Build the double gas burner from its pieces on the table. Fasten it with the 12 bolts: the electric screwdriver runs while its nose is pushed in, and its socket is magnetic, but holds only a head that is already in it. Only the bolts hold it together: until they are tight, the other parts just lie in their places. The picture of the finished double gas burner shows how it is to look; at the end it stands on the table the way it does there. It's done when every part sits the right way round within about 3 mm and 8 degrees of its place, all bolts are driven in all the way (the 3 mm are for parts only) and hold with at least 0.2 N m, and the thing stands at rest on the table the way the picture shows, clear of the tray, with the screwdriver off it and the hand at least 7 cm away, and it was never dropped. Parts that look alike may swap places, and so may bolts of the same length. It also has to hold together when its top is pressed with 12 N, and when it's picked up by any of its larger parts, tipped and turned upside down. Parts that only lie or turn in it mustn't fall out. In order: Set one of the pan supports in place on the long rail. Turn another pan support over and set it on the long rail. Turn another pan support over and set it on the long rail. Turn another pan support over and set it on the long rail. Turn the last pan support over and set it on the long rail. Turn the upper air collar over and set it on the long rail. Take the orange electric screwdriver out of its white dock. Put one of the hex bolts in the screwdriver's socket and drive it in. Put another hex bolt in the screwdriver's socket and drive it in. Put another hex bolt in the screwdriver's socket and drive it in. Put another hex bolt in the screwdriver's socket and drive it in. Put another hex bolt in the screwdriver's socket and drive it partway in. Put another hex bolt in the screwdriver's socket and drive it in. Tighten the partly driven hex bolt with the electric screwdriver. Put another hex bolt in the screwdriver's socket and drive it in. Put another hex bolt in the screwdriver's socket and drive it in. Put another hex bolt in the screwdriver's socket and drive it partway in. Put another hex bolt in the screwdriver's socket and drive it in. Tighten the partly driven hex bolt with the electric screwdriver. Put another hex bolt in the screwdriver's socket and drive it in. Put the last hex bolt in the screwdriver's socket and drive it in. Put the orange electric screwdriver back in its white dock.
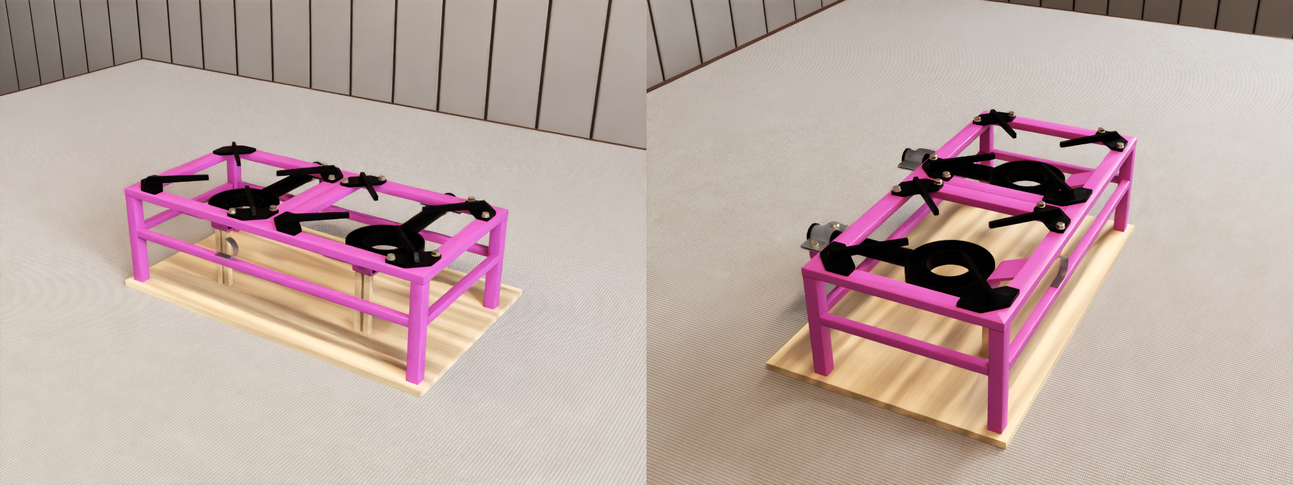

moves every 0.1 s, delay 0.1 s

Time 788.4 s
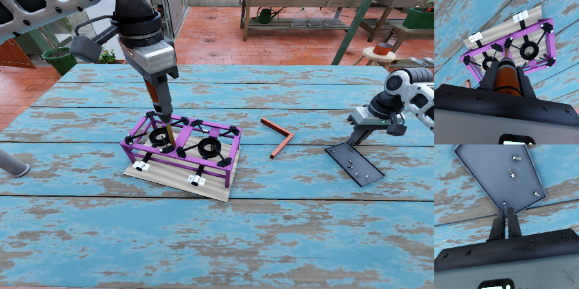C550 R612609343501600500400501500007e614555272 L472558325500600500436500577034e407520297 E500550

L500504500
hold
L500504500
hold
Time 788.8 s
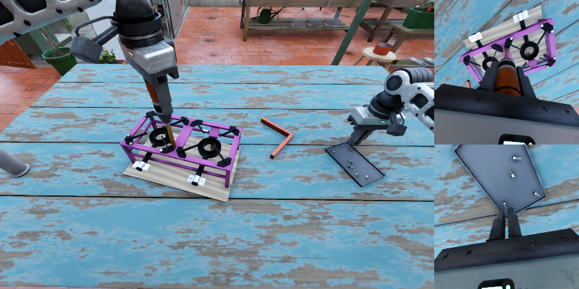C550 R612609344501600500400501500007e614555272 L472558325500600500436500577034e407520297 E500550

L500504500
hold
L500505500
hold
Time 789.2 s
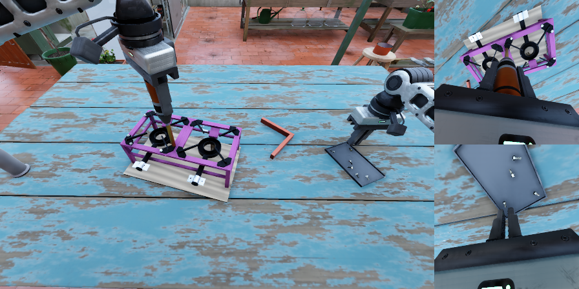C550 R612609344501600500400501500007e614555272 L472558325500600500436500577034e407520297 E500550

hold
hold
hold
hold
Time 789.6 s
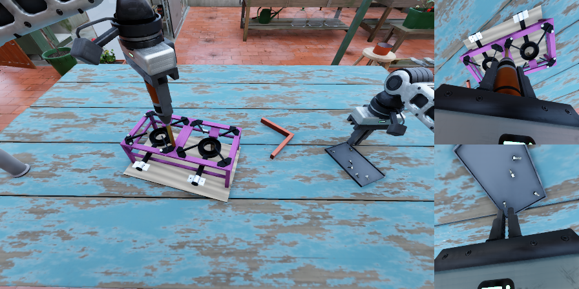C550 R612609344501600500400501500007e614555272 L472558325500600501436500577034e407520297 E500550

hold
hold
hold
L500504500
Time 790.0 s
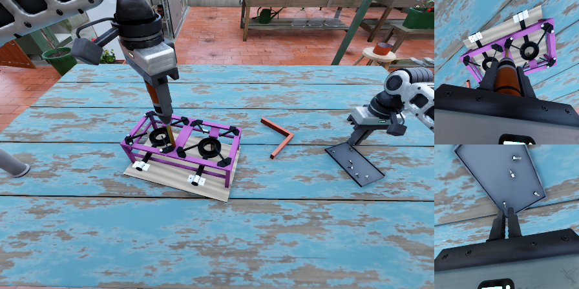C550 R612609344501600500400501500007e614555272 L472558325500600500436500577034e407520297 E500550

hold
hold
L500504500
hold
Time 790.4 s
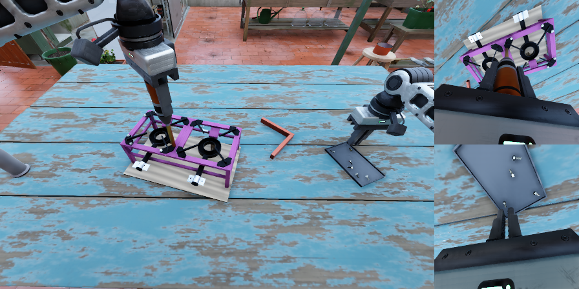C550 R612609343501600500400501500007e614555272 L472558325500600501436500577034e407521297 E500550

hold
L500504500
hold
hold
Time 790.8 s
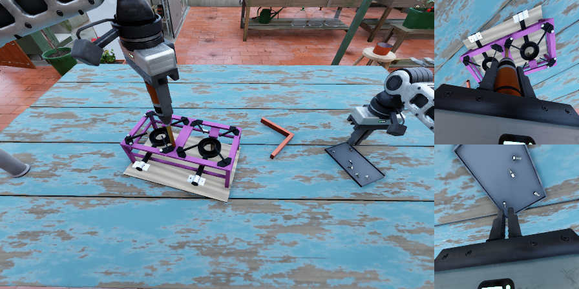C550 R612609343501600500400501500007e614555272 L472559325500600501436500577034e407521297 E500550

hold
hold
hold
hold
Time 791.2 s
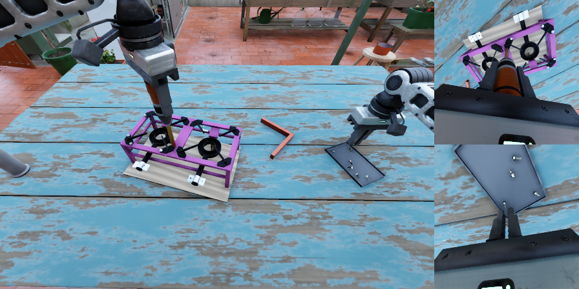C550 R612609343501600500400501500007e614555272 L472559325500600500436500577034e407521297 E500550

hold
hold
hold
hold
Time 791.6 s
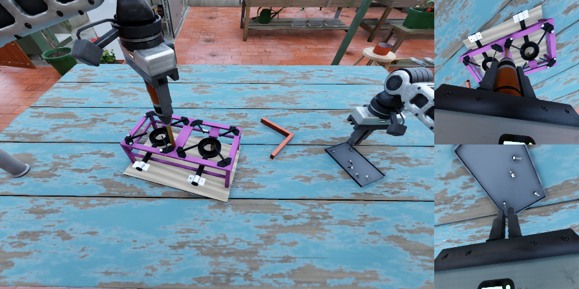C550 R612609343501600500400501500007e614555272 L472559325500600501436500577034e407521297 E500550

hold
hold
hold
hold
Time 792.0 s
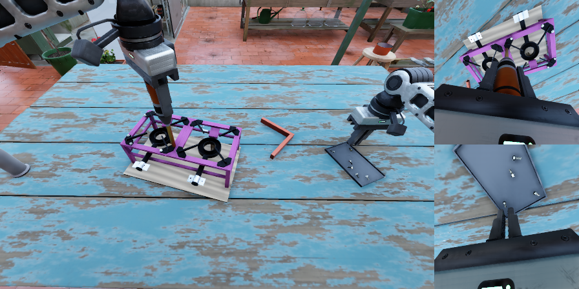C550 R612609343501600500400501500007e614555272 L472559325500600501436500577034e407521297 E500550

hold
hold
hold
hold
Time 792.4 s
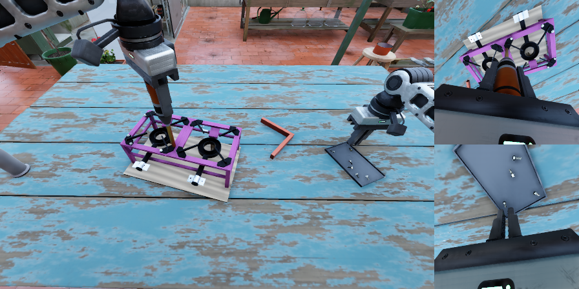C550 R612609343501600500400501500007e614555272 L472559325500600501436500577034e407521297 E500550

hold
hold
hold
hold
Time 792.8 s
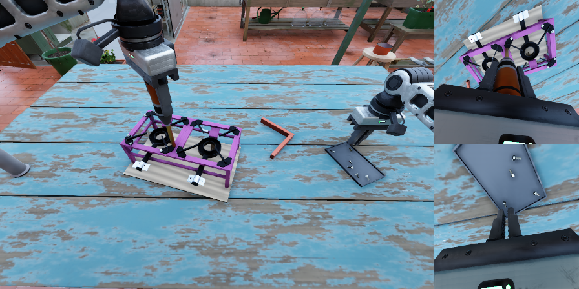C550 R612609343501600500400501500007e614555272 L472559325500600501436500577034e407521297 E500550

hold
hold
hold
hold
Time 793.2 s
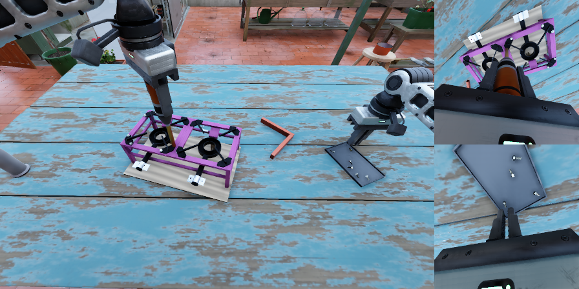C550 R612609343501600500400501500007e614555272 L472559325500600501436500577034e407521297 E500550

hold
hold
hold
hold
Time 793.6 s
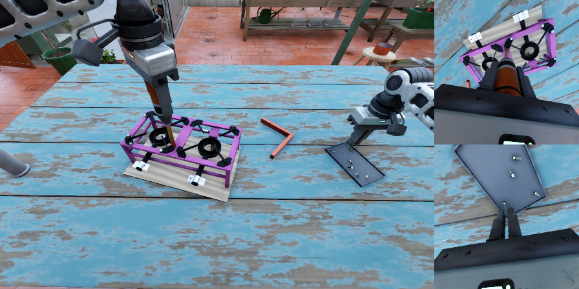C550 R612609343501600500400501500007e614555272 L472559325500600501436500577034e407521297 E500550

hold
hold
hold
hold
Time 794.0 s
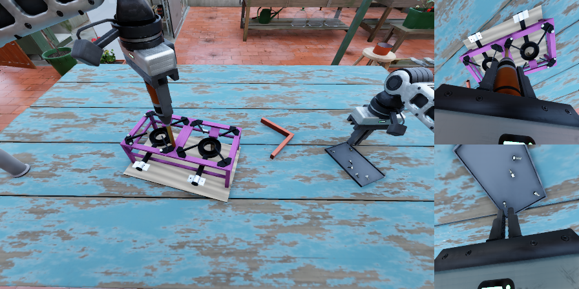C550 R612609343501600500400501500007e614555272 L472559325500600501436500577034e407521297 E500550

hold
hold
hold
hold
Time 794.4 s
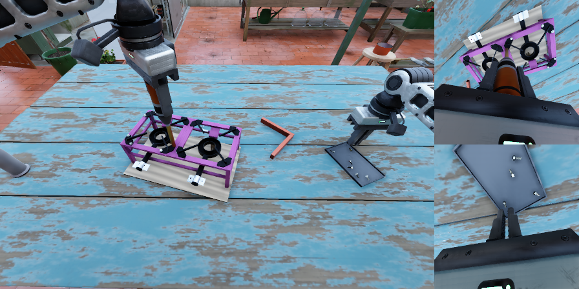C550 R612609343501600500400501500007e614555272 L472559325500600501436500577034e407521297 E500550

hold
hold
hold
hold
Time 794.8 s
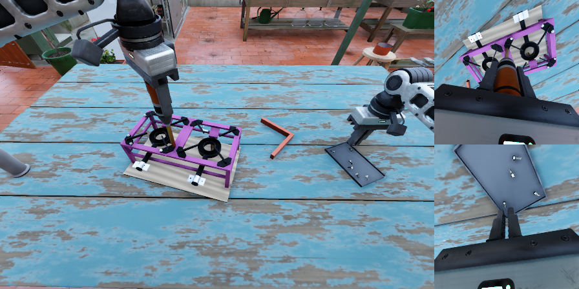C550 R612609343501600500400501500007e614555272 L472559325500600501436500577034e407521297 E500550

hold
hold
hold
hold
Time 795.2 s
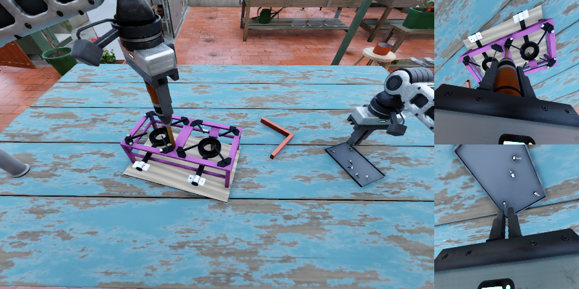C550 R612609343501600500400501500007e614555272 L472559325500600501436500577034e407521297 E500550

hold
hold
hold
L500502500
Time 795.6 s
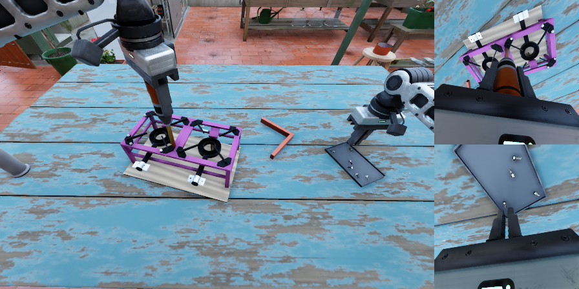C550 R612609343501600500400501500007e614555272 L472559325500600501436500577034e407521297 E500550

L500499500e500496499
L500495500e499490498
L499491500e499487497
L497487498
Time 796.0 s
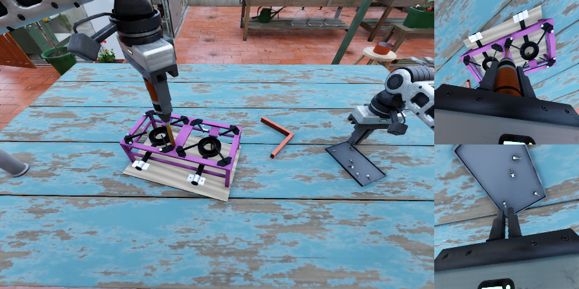C550 R610606342501600500400501500007e613553270 L470555323500600500436500577034e406516295 E500550

L492489494
L487494492
L484499491
L486501492
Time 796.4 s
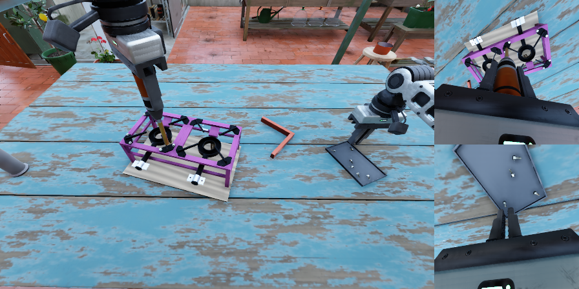C550 R610605342501600500400501500007e613553270 L466551321500600500436500577034e403513292 E500550

L491502495
L495502497
hold
hold
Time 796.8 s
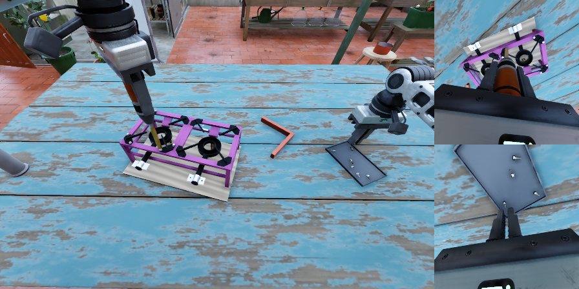C550 R610606342501600500400501500007e613553270 L463552319500600500436500577034e399514289 E500550

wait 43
L500500500
L500503500
L500506500
L500506500
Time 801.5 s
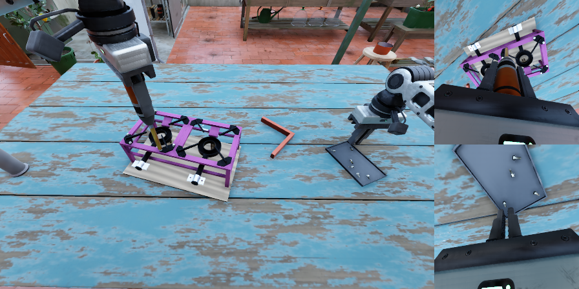C550 R610606342501600500400501500007e613553270 L463553319500600500436500577034e399515289 E500550

L500505500
L500506501
L500506501
hold
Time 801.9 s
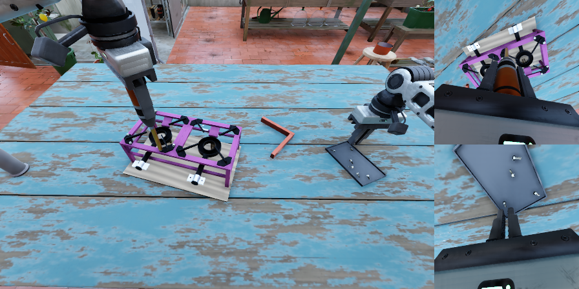C550 R610606342501600500400501500007e613553270 L463554319500600500436500577034e398515290 E500550

L500504500
hold
hold
hold
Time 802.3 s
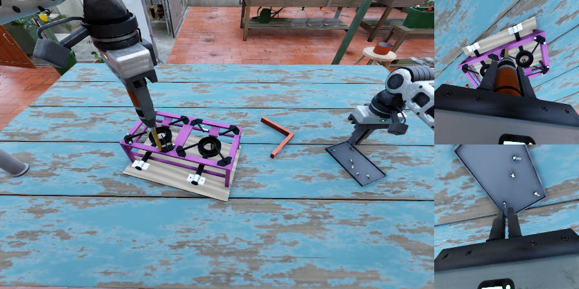C550 R610606342501600500400501500007e613553270 L463555319500600500436500577034e399516290 E500550

hold
L500504500
hold
L500504500
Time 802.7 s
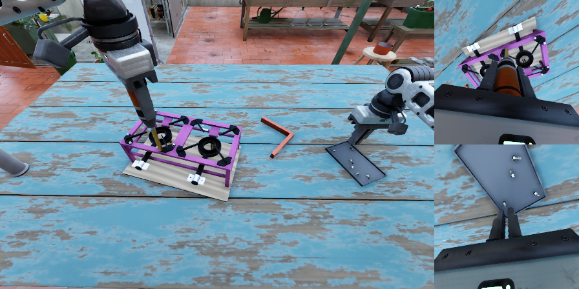C550 R610606342501600500400501500007e613553270 L463555319500600500436500577034e399516290 E500550

hold
L500504500
hold
hold
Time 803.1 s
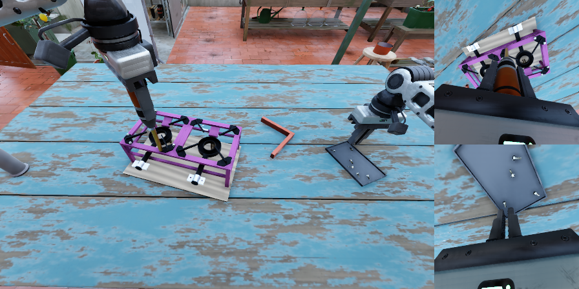C550 R610606342501600500400501500007e613553270 L463555319500600500436500577034e399516290 E500550

L500504501
hold
hold
hold
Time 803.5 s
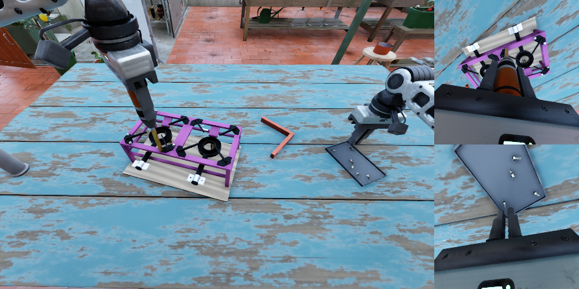C550 R610606342501600500400501500007e613553270 L463555319500600500436500577034e399516290 E500550

hold
hold
hold
hold
hold
